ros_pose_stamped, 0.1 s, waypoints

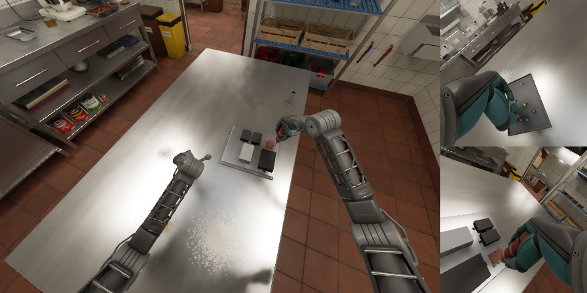R 636 -276 925, -1 2 -100, 98 21 -1, 27, tips 15 23 124, 23 65 125, 7 66 126, -10 43 55. L 527 174 794, 1 1 -100, -70 -71 -2, 2, tips 17 -34 107, 18 -60 108, 6 -43 74, -10 -40 66. Base. Head 1 59. Camera 228 1 1479, 52 1 -85, 2 -100 0
right_pose: {position: {x: 0.6358, y: -0.2755, z: 0.9249}, orientation: {x: -0.629, y: -0.777, z: -0.004, w: 0.011}}
right_gripper: {position: 0.0268}
right_thumb: {thumb_x: 0.0149, thumb_y: 0.0235, thumb_z: 0.1241}
right_index: {index_x: 0.0230, index_y: 0.0646, index_z: 0.1255}
right_middle: {middle_x: 0.0067, middle_y: 0.0660, middle_z: 0.1259}
right_ring: {ring_x: -0.0104, ring_y: 0.0431, ring_z: 0.0554}
left_pose: {position: {x: 0.5267, y: 0.1742, z: 0.7941}, orientation: {x: -0.924, y: 0.381, z: -0.004, w: 0.007}}
left_gripper: {position: 0.0021}
left_thumb: {thumb_x: 0.0175, thumb_y: -0.0344, thumb_z: 0.1065}
left_index: {index_x: 0.0184, index_y: -0.0597, index_z: 0.1079}
left_middle: {middle_x: 0.0061, middle_y: -0.0433, middle_z: 0.0742}
left_ring: {ring_x: -0.0099, ring_y: -0.0404, ring_z: 0.0663}
base: {forward: 0.0000, left: 0.0000, turn_left: 0.000}
head: {pan: 0.016, tilt: 1.022}

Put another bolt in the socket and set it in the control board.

right_pose: {position: {x: 0.6368, y: -0.2759, z: 0.9261}, orientation: {x: -0.626, y: -0.779, z: -0.001, w: 0.014}}
right_gripper: {position: 0.0116}
right_thumb: {thumb_x: 0.0177, thumb_y: 0.0555, thumb_z: 0.1130}
right_index: {index_x: 0.0209, index_y: 0.0494, index_z: 0.1203}
right_middle: {middle_x: 0.0059, middle_y: 0.0511, middle_z: 0.1197}
right_ring: {ring_x: -0.0106, ring_y: 0.0422, ring_z: 0.0558}
left_pose: {position: {x: 0.5271, y: 0.1744, z: 0.7947}, orientation: {x: -0.924, y: 0.381, z: -0.005, w: 0.008}}
left_gripper: {position: 0.0019}
left_thumb: {thumb_x: 0.0175, thumb_y: -0.0352, thumb_z: 0.1063}
left_index: {index_x: 0.0184, index_y: -0.0595, index_z: 0.1079}
left_middle: {middle_x: 0.0058, middle_y: -0.0436, middle_z: 0.0743}
left_ring: {ring_x: -0.0099, ring_y: -0.0403, ring_z: 0.0661}
base: {forward: -0.0002, left: 0.0001, turn_left: 0.000}
head: {pan: 0.022, tilt: 1.020}
